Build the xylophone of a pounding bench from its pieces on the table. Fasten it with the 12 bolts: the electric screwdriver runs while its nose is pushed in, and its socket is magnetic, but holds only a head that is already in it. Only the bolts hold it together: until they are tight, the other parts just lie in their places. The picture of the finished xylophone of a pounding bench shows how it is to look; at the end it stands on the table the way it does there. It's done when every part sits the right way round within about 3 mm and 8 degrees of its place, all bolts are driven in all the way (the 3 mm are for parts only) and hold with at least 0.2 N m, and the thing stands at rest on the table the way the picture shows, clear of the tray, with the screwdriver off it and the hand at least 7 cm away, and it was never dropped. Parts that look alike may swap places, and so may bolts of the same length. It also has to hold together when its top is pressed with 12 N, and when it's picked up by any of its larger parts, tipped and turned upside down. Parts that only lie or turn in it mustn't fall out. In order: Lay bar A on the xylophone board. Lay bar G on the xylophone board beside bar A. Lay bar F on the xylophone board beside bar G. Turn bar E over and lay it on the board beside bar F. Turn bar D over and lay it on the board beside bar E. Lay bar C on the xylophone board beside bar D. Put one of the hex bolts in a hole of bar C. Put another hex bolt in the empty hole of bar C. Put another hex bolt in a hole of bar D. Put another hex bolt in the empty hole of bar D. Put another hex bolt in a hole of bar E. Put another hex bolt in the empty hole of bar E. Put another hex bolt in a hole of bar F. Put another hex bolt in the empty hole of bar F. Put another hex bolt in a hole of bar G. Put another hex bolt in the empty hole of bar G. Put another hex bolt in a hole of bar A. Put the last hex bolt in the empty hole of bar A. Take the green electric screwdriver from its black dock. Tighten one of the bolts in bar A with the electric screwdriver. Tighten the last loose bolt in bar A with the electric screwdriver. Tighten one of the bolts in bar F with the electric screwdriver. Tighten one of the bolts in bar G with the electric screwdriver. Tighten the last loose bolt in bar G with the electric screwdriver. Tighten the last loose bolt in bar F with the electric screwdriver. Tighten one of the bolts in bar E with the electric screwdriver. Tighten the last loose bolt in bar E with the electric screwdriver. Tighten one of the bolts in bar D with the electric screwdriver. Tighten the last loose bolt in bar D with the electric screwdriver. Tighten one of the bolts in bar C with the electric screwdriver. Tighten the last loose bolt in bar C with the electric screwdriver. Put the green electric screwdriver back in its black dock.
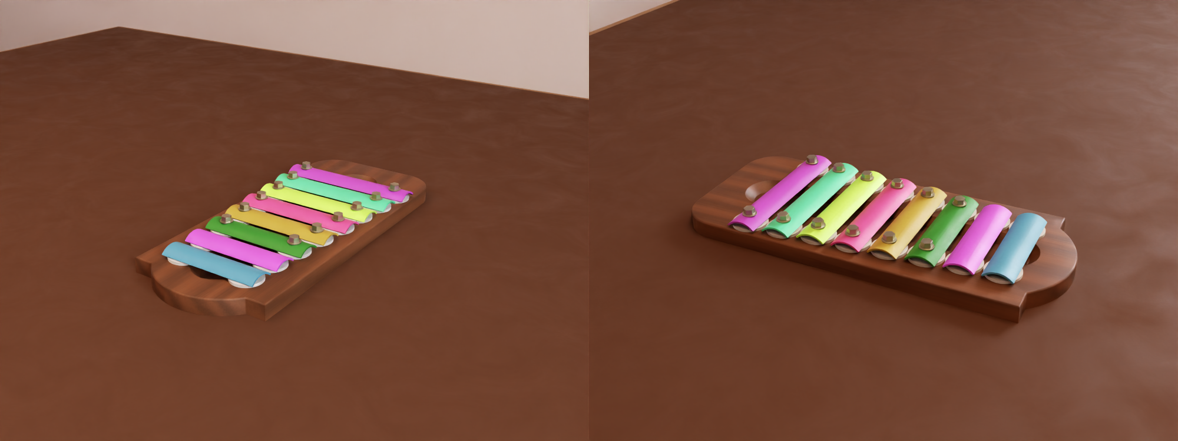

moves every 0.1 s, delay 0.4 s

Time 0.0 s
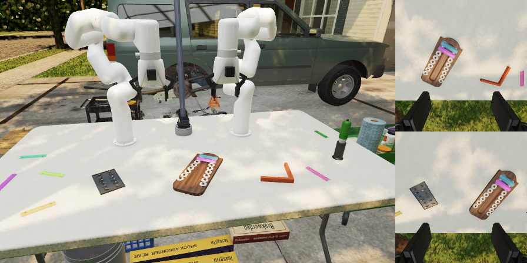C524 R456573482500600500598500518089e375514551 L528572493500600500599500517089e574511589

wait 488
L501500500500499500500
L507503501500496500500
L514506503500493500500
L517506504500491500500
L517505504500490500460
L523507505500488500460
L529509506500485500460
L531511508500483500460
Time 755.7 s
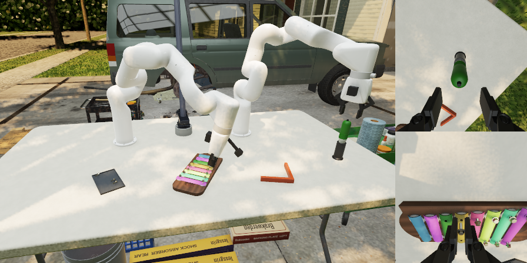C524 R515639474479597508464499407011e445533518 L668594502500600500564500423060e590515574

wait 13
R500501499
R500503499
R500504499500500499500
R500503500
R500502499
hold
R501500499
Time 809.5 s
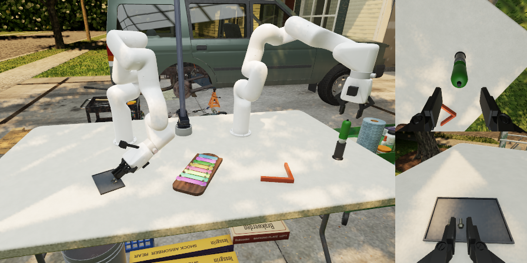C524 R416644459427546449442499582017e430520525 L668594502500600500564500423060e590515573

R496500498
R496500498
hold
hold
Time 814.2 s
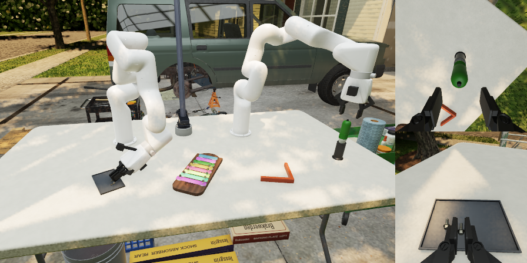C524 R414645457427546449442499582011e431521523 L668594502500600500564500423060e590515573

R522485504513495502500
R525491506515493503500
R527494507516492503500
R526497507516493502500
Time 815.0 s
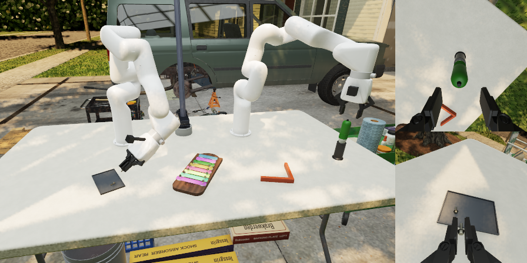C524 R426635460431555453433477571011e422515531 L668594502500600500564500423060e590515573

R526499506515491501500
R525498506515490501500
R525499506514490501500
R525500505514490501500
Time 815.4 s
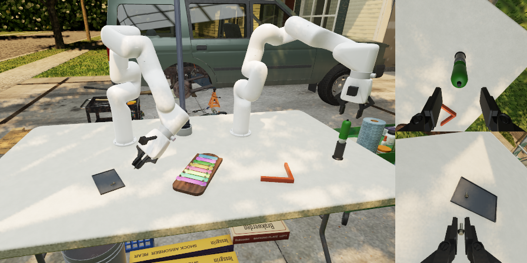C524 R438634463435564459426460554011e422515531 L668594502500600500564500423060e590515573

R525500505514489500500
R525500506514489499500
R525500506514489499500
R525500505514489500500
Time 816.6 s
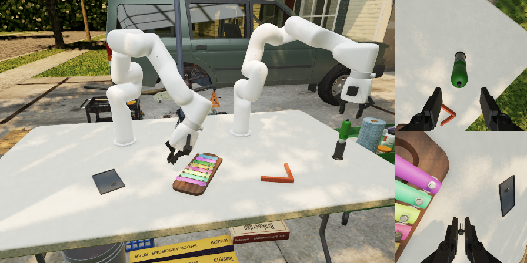C524 R473634471451585479418447479011e428518528 L668594502500600500564500423060e590515573

R527500506512486497500
R528501506511486496500
R526502506511487496500
R525502505511487496500
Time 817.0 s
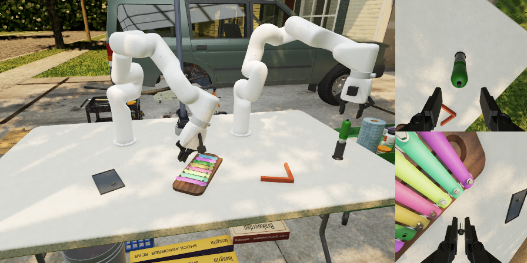C524 R484633474458590486423457454011e431520525 L668594502500600500564500423060e590515573

R526503506510486495500
R526504506510486495500
R526504506510486495500
R527504507509486495500
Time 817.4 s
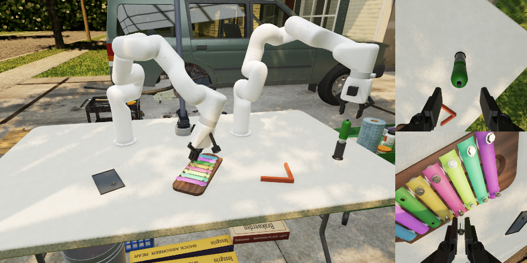C524 R496634476465594494433471432011e434523522 L668594502500600500564500423060e590515573

R526505507508487494500
R521505504507489495500
R513506501505493497500
R507506502503496498500
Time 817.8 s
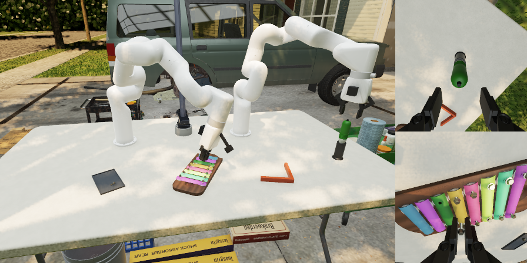C524 R508635479472596502448487415011e438527517 L668594502500600500564500423060e590515573

R502504501
hold
hold
hold
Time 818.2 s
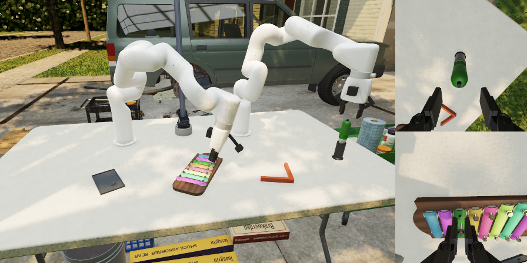C524 R517638481478597508463499407011e441532514 L668594502500600500564500423060e590515573

hold
hold
hold
hold
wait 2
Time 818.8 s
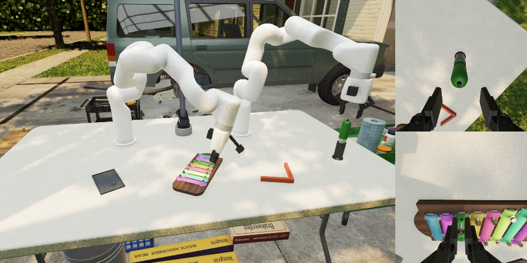C524 R517639481479597509464500407011e441533513 L668594502500600500564500423060e590515573

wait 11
R500501500
R501503500499500499500
R500504500
R499504500
R499502499500500499500
R500502499
hold
R501500500
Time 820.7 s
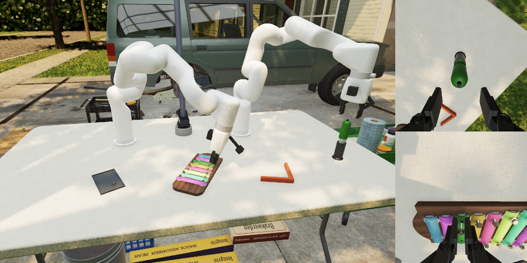C524 R517640481479598508464500407011e441533513 L668594502500600500564500423060e590515573

R501500500
R501500501
R500500501
R499500500
R500501499
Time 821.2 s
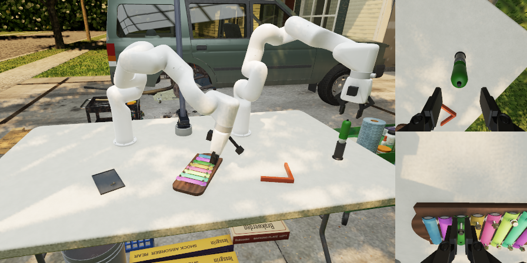C524 R517640481480598508464500407011e441533513 L668594502500600500564500423060e590515573

hold
R501501500
hold
R501501500
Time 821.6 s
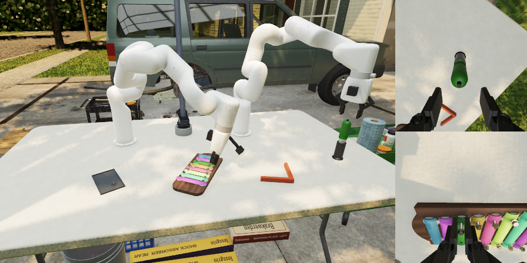C524 R517640481480598508464500407011e441533513 L668594502500600500564500423060e590515573

R500501499
R499502500
R499502500
R500502500
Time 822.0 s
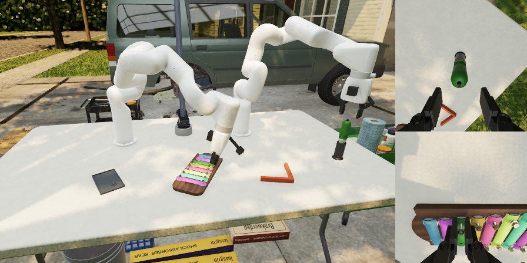C524 R518641481480598508464500407011e441533513 L668594502500600500564500423060e590515573

R500503500
R500503501
hold
hold
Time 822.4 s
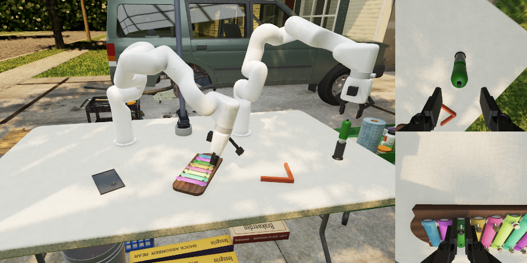C524 R518642480480598508464500407011e441533513 L668594502500600500564500423060e590515573

hold
hold
hold
hold
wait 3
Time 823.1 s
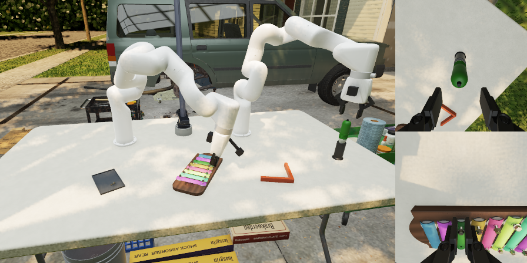C524 R518642481480598508464500407011e442533513 L668594502500600500564500423060e590515573

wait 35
R500500500500500500514
R500500500500500500506
hold
hold
hold
hold
R500498500
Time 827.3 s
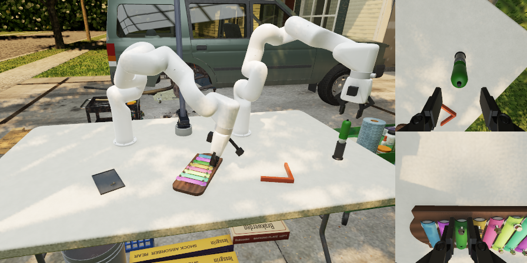C524 R518642481480598508464500407024e442533513 L668594502500600500564500423060e590515573

R499492500
R497487499499502500500
R491485496497505502500
R482488494495508504500
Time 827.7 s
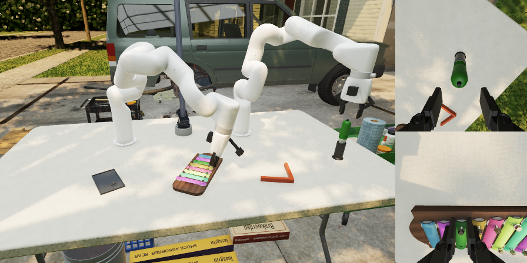C524 R517642481480598508464500407017e442533513 L668594502500600500564500423060e590515573

R477491492492512504500
R474494492490514505500
R473497493490514505500
R473496493489515505500
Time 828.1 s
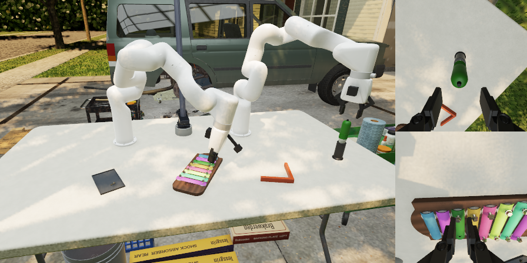C524 R514637480478597506459496409017e440531514 L668594502500600500564500423060e590515573

R473495492489514505500
R473495493489514504500
R474497492488514503500
R475499493488514503500
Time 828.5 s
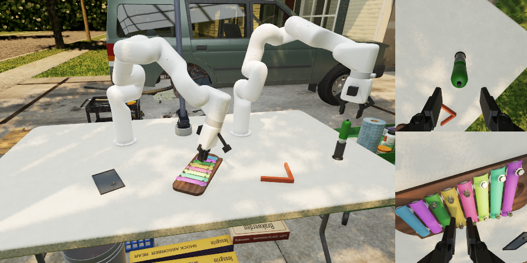C524 R503635476472596497442480421017e436525519 L668594502500600500564500423060e590515573

R476499494488513503500
R473498492488514503500
R473497493488513502500
R473497492487513502500
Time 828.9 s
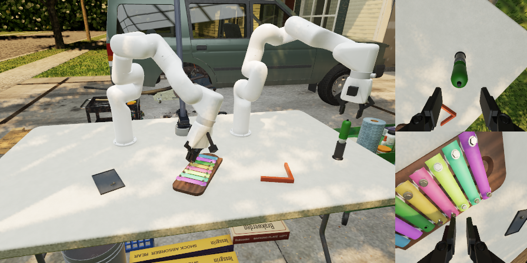C524 R491633473465593487428465441017e432521524 L668594502500600500564500423060e590515573

R472499491487513501500
R472500491487513501500
R472500491486513501500
R473500493486512500500
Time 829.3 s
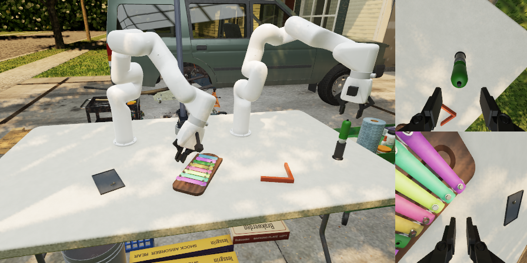C524 R479632470458588478419453465017e428518527 L668594502500600500564500423060e590515573

R472500494486512500500
R474499493486511500500
R474501493486511500500
R473501491485511499500
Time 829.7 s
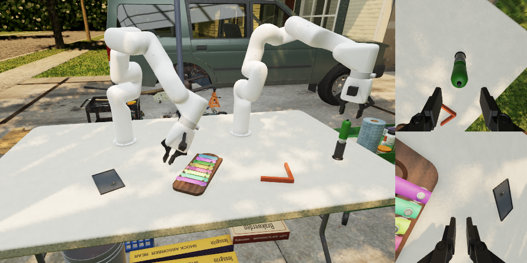C524 R467632466452582470415447492017e425516530 L668594502500600500564500423060e590515573

R474501493485511499500
R474500494485511498500
R475501493485510498500
R475502493484509498500
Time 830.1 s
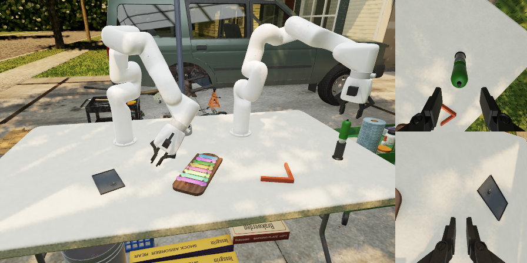C524 R455632463446575462416449519017e422515532 L668594502500600500564500423060e590515573

R473504494484509498500
R473504493484509497500
R472503492484509497500
R472503492484509497500
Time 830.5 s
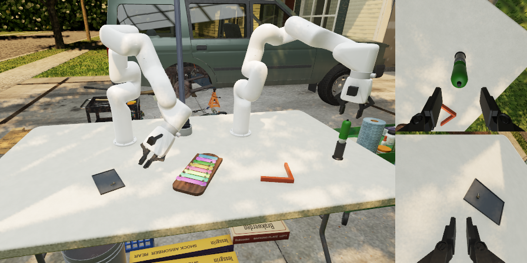C524 R443632460441567454420459543017e420514532 L668594502500600500564500423060e590515573

R474505492483508496500
R475506493483507496500
R476509495485507497500
R478512495488506497500
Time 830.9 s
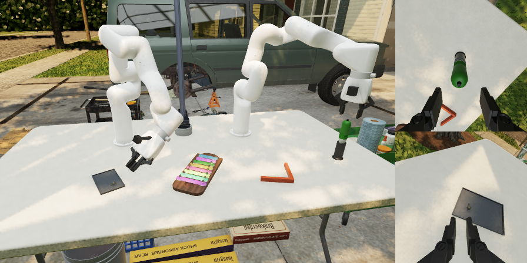C524 R431634457437557448426475562017e420514531 L668594502500600500564500423060e590515573

R488514497493503498500
R496512499
R499506500499500500500
hold
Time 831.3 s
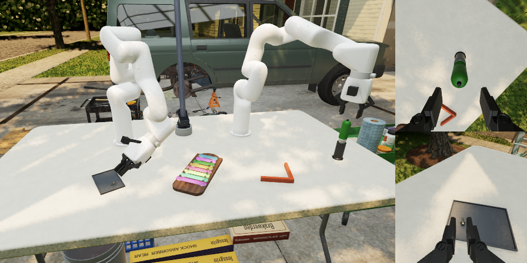C524 R420637454433548443433495574017e423516528 L668594502500600500564500423060e590515573

hold
hold
hold
hold
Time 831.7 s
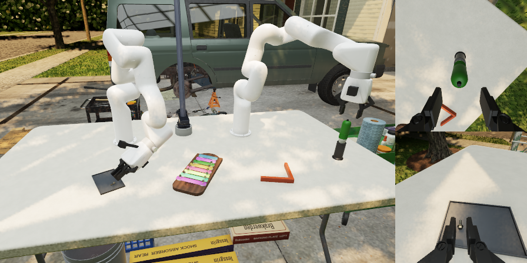C524 R418641454433546442434499575017e427518525 L668594502500600500564500423060e590515573

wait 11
R500501499
R499504498e506503499
R497507497
R496509497
R496508496
R496505496
R497502497
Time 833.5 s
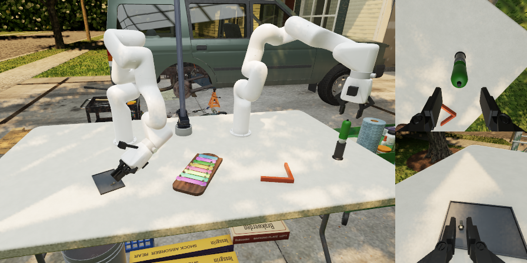C524 R417642453433546442434499575017e428519525 L668594502500600500564500423060e590515573

hold
hold
R500500500500501500483
hold
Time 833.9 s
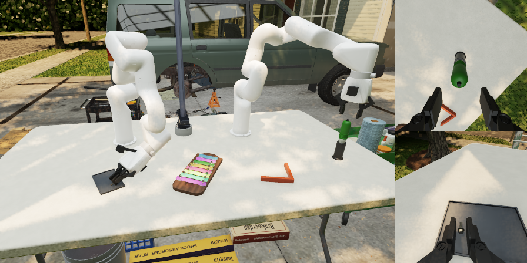C524 R416645451433546441434499575017e430521522 L668594502500600500564500423060e590515573

hold
hold
hold
hold
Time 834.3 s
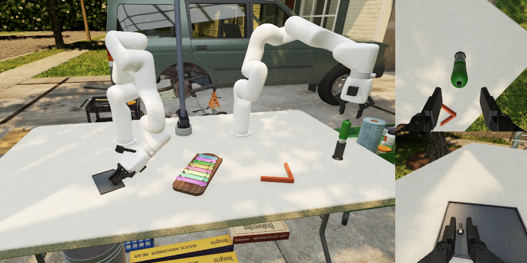C524 R415645451433546442435499576017e430521522 L668594502500600500564500423060e590515573

hold
hold
hold
hold
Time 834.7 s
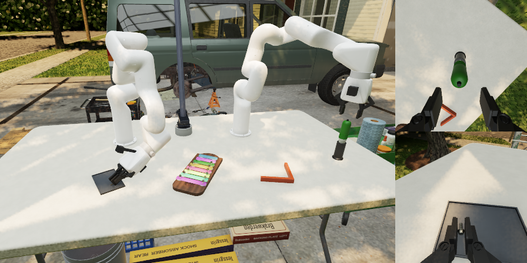C524 R415645451432546442435499576011e430521522 L668594502500600500564500423060e590515573

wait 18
R500498500
R500492500
R502485501501499500500
R507481503505498501500
R513481506510496503500
R519486508514494504500
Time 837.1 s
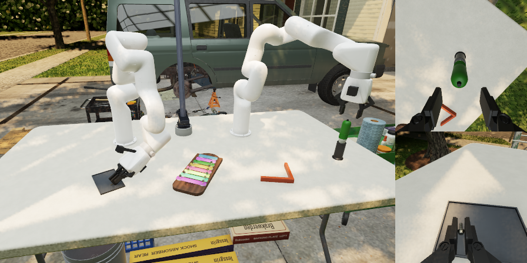C524 R415645451432546442435499576011e430521522 L668594502500600500564500423060e590515573

R522491509516493504500
R523495508516493504500
R522497508516493503500
R521498509516492503500
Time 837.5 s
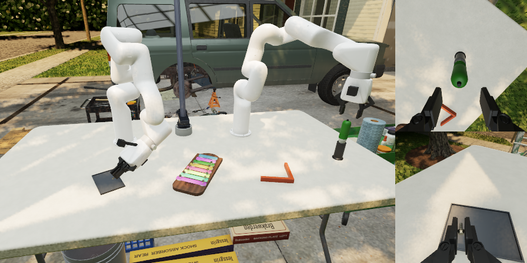C524 R419638453434549443432492573011e423516528 L668594502500600500564500423060e590515573

R523498509516491503500
R522500510516491503500
R523499509515491502500
R523499510515490502500
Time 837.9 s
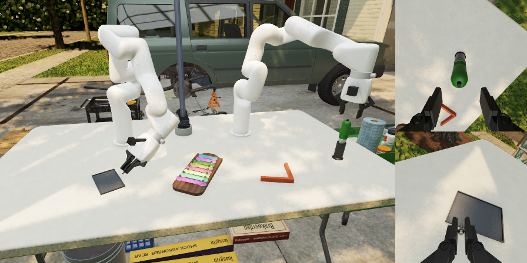C524 R428635457437558449425472560011e420514531 L668594502500600500564500423060e590515573

R524499510515490502500
R524498510515490501500
R522499509515489501500
R522499509515489501500
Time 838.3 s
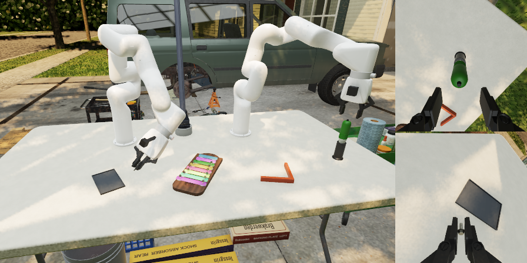C524 R438634461441567456420456540011e419514532 L668594502500600500564500423060e590515573

R522499509515489501500
R522500509514488500500
R522500510514489500500
R523500511514488500500
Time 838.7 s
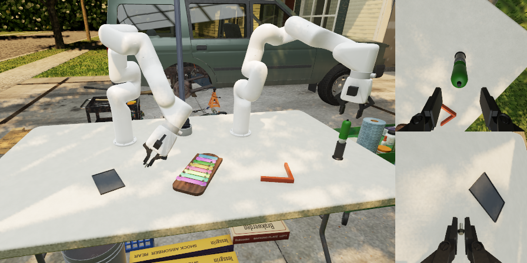C524 R449634465446576463416448515011e419514533 L668594502500600500564500423060e590515573

R524499510514487499500
R522501509513488499500
R523501509513488499500
R523501510513487498500
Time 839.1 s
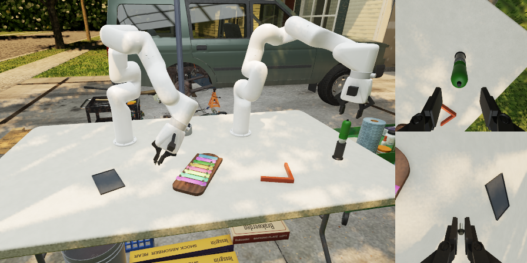C524 R459634469451583471416447489011e421514533 L668594502500600500564500423060e590515573

R524500510512487498500
R524500510512487498500
R524501511512486497500
R522501509512487496500
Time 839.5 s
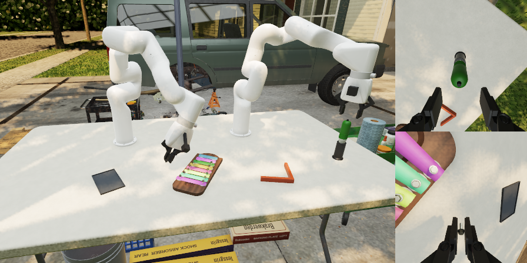C524 R469634474457588480421453462011e423515531 L668594502500600500564500423060e590515573

R521503510512486496500
R521502509511486496500
R522501509511486496500
R523502509511486496500
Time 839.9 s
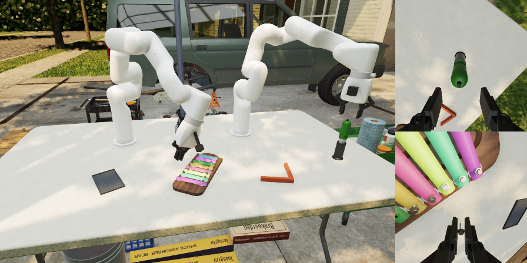C524 R480634478464593488430465438011e426517529 L668594502500600500564500423060e590515573

R523503509510486495500
R522504509510487495500
R519505508508488495500
R512507506505492497500
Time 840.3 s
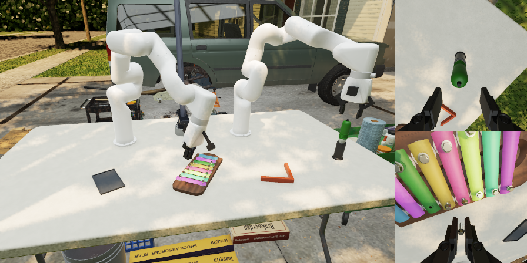C524 R490635482471596498444481420011e428518526 L668594502500600500564500423060e590515573

R506506502503497498500
R501504501
hold
hold
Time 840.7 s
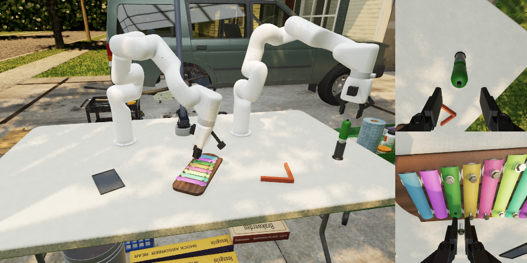C524 R499637486477597507461497408011e431521523 L668594502500600500564500423060e590515573

hold
hold
hold
hold
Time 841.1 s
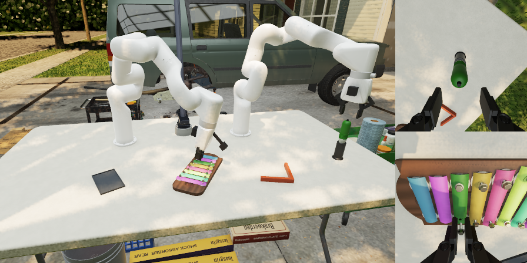C524 R501638487479597509463500407011e432522521 L668594502500600500564500423060e590515573

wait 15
R500500500500499500500
R500502500
R500504500500500499500
R500505500
hold
R501501500
hold
